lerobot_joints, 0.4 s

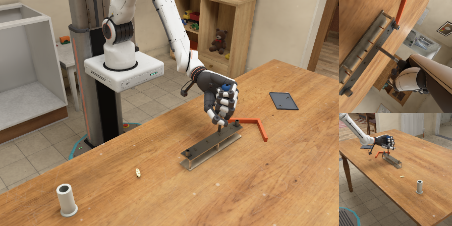R joints 0 25 121 31 -49 -89, 764 -107 167, 63 -76 -19, 73 65 -18, 0, tips 49 92 145, 29 60 90, 8 56 91, -14 51 84, -31 49 80. Torso joints 448. Base. Camera 1228 -779 717, -60 58 -55, 69 73 1
{"j1.pos": 0.2, "j2.pos": 25.2, "j3.pos": 120.7, "j4.pos": 30.7, "j5.pos": -49.4, "j6.pos": -89.2, "grip.pos": 0, "thumb_x.pos": 49.3, "thumb_y.pos": 91.8, "thumb_z.pos": 145.3, "index_x.pos": 29.3, "index_y.pos": 59.5, "index_z.pos": 90.0, "middle_x.pos": 7.9, "middle_y.pos": 55.9, "middle_z.pos": 91.5, "ring_x.pos": -13.7, "ring_y.pos": 51.2, "ring_z.pos": 84.5, "little_x.pos": -31.2, "little_y.pos": 49.3, "little_z.pos": 80.1, "t1.pos": 448.0, "forward.pos": 0.0, "left.pos": 0.0, "turn_left.pos": 0.0}

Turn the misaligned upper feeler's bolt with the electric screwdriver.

{"j1.pos": -5.6, "j2.pos": 26.6, "j3.pos": 117.8, "j4.pos": 58.0, "j5.pos": -54.6, "j6.pos": -101.7, "grip.pos": 0, "thumb_x.pos": 48.6, "thumb_y.pos": 92.6, "thumb_z.pos": 145.1, "index_x.pos": 29.6, "index_y.pos": 60.5, "index_z.pos": 87.0, "middle_x.pos": 7.8, "middle_y.pos": 66.0, "middle_z.pos": 85.6, "ring_x.pos": -15.3, "ring_y.pos": 61.2, "ring_z.pos": 80.0, "little_x.pos": -31.3, "little_y.pos": 56.2, "little_z.pos": 72.0, "t1.pos": 448.1, "forward.pos": 0.0, "left.pos": 0.1, "turn_left.pos": 0.0}
